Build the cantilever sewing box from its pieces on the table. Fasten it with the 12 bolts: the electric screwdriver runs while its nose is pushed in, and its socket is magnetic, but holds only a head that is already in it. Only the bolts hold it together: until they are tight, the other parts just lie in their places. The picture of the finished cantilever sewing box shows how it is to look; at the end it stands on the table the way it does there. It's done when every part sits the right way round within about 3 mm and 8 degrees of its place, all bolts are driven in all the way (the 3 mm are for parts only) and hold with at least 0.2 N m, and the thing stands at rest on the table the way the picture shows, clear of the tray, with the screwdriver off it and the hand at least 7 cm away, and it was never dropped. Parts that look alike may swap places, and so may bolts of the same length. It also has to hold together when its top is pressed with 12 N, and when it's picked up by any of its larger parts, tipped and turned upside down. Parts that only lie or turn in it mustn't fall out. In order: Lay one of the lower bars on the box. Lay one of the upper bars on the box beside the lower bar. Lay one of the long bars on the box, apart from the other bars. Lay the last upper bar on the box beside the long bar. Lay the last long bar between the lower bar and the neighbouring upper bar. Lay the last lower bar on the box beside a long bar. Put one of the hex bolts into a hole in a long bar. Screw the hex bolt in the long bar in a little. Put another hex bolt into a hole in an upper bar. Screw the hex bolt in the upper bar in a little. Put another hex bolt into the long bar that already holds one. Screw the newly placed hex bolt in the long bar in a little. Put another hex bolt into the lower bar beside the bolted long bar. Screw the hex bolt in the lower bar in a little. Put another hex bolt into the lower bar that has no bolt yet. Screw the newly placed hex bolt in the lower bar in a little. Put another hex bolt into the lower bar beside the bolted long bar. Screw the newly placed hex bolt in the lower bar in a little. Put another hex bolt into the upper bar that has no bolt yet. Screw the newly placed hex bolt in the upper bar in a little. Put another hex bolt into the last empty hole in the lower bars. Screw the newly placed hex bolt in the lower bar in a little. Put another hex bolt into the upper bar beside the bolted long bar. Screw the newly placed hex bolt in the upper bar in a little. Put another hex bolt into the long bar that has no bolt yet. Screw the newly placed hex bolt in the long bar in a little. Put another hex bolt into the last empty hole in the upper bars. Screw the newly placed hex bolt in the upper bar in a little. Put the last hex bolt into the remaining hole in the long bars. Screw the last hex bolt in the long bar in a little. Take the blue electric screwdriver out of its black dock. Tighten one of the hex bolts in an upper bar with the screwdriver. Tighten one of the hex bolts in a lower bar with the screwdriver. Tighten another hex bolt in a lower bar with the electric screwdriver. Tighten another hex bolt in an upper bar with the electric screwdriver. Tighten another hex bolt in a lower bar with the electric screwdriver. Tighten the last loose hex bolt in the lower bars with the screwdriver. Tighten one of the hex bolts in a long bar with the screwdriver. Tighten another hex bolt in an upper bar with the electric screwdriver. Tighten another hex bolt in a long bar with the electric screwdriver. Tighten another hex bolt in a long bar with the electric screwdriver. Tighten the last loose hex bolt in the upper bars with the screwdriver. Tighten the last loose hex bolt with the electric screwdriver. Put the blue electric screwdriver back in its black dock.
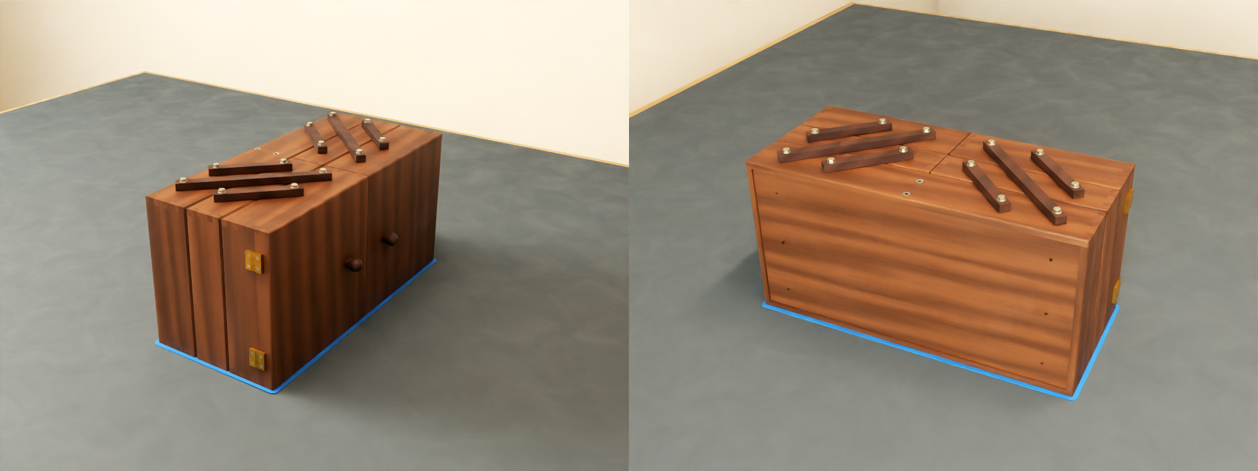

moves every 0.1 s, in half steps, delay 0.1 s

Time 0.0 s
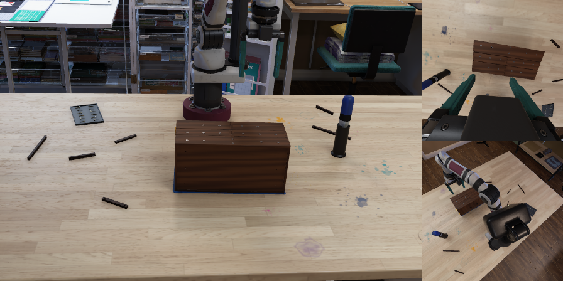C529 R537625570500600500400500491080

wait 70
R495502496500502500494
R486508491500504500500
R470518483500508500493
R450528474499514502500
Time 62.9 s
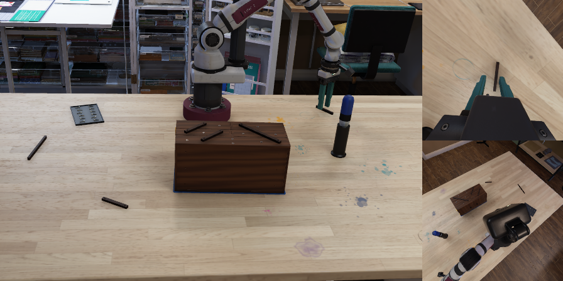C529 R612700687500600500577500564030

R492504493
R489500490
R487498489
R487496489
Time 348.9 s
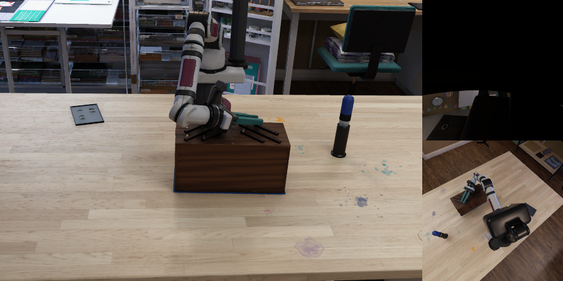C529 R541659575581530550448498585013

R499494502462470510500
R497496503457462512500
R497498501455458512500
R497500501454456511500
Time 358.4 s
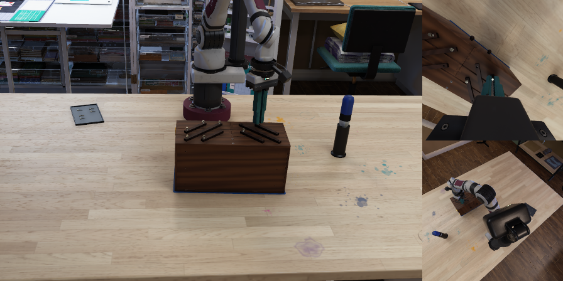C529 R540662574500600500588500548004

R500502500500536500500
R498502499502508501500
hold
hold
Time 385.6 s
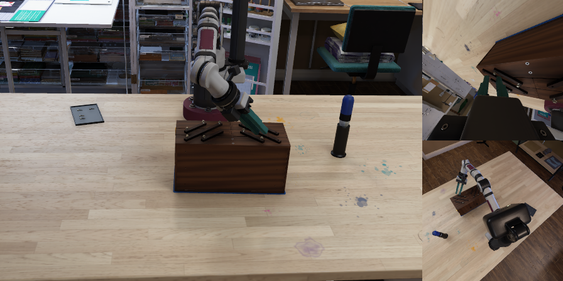C529 R541657553559575529424540551016

R502504501465448519500
R500506500465448519500
R500506500465446519500
R499504497467446522500
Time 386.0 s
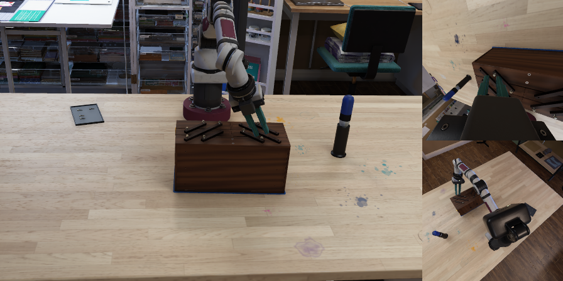C529 R541658553534591525406535501016

R499504497469446523500
R500506500469446521500
R500506500469446521500
R500504500474452520500
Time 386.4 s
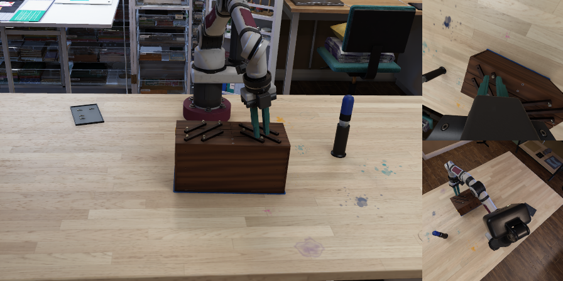C529 R541660553514598514409518462016

R500502500477458517500
R500500500483468511500
R500500500491480507500
R500500500496492505500
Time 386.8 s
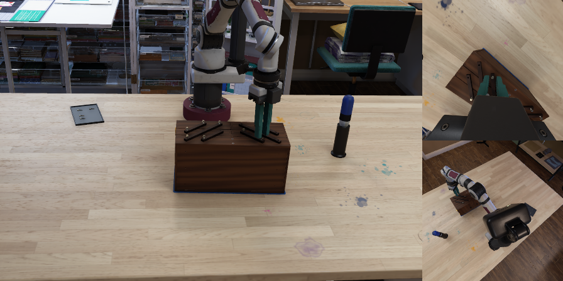C529 R541660553501600501423501436016

hold
R500500500500500500500
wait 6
R500504500
R502508501
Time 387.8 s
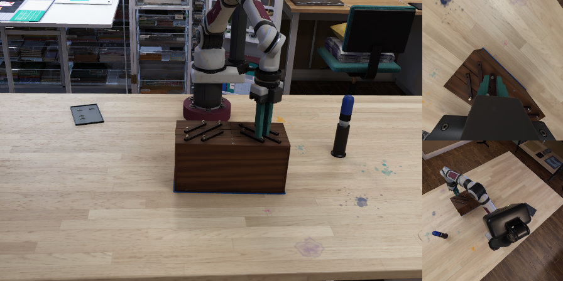C529 R540660553500600500424500435016

R502508501
R501504498500500500484
hold
R500500500
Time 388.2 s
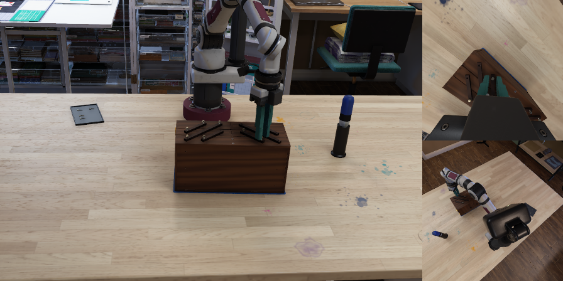C529 R541661553500600500424500435016

hold
R500500500500500500507
R500500500500476500500
R500500500500438500500
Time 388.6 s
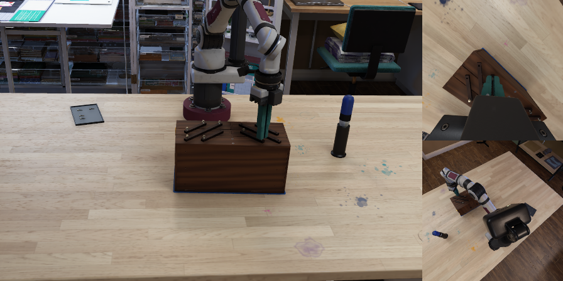C529 R541661553500600500425500434004

R500500500498414499500
R500498500498406499500
R500498500500406500500
R500500500500406500500
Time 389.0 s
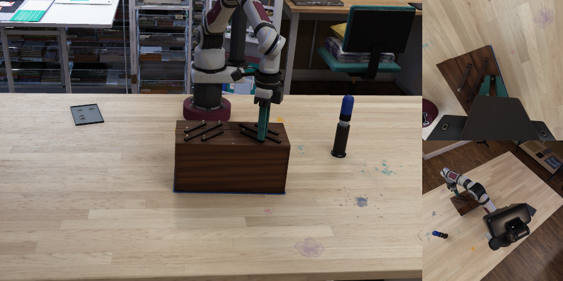C529 R540661553500600500478500402012

R500502500500430500500
R500500500498468499488
hold
R500500500500500500500
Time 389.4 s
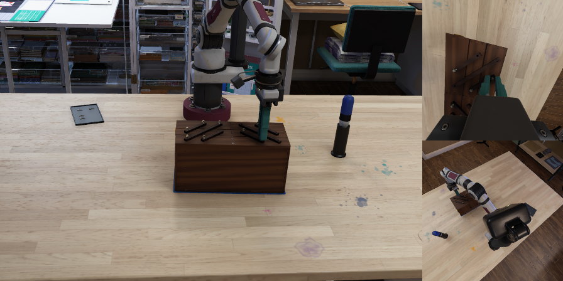C529 R540661553500600500518500402011

hold
R500500500500500500507
R500500500500476500500
R500500500500438500500
